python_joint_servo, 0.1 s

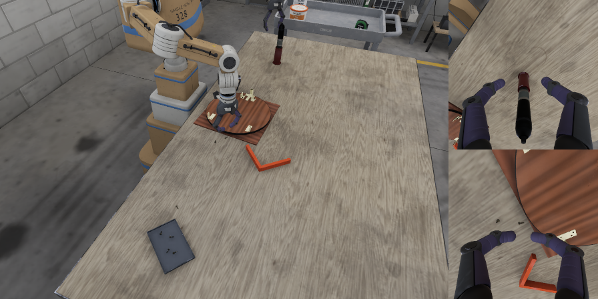R joints 92 41 -108 70 -73 6 64, 456 -392 50, 0 0 -100, 56 83 1, 22, tips 0 -20 131, 0 19 131. L joints 119 42 -122 93 -74 19 9, 430 351 176, 3 -2 -100, 64 77 0, 64, tips 0 40 146, 0 -40 146. Torso joints 467. Base. Camera 766 -1212 824, -26 65 -71, 93 37 1
right.servo_j([1.605, 0.716, -1.888, 1.215, -1.272, 0.109, 1.114])
right.gripper.move(0.022)
right.move_thumb(0.000, -0.020, 0.131)
right.move_index(0.000, 0.019, 0.131)
left.servo_j([2.082, 0.730, -2.125, 1.626, -1.294, 0.332, 0.157])
left.gripper.move(0.064)
left.move_thumb(0.000, 0.040, 0.146)
left.move_index(0.000, -0.040, 0.146)
torso.move(0.467)
base.move(0.000, 0.000, 0.000)

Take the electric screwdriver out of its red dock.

right.gripper.move(0.023)
left.servo_j([2.082, 0.731, -2.125, 1.627, -1.294, 0.331, 0.158])
left.move_thumb(0.000, 0.041, 0.146)
